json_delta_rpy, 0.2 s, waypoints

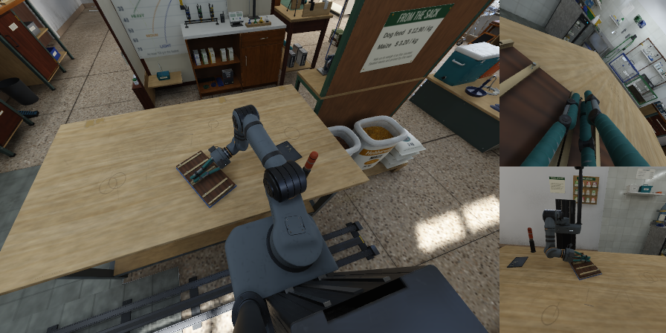R 498 296 43, -29 91 -29, -9 28 96, 14. Base. Camera 8 148 778, 54 -16 -83, -29 -96 0

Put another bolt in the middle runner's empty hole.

{"arm": {"position": {"x": -0.1, "y": 0.2, "z": 0.4}}}
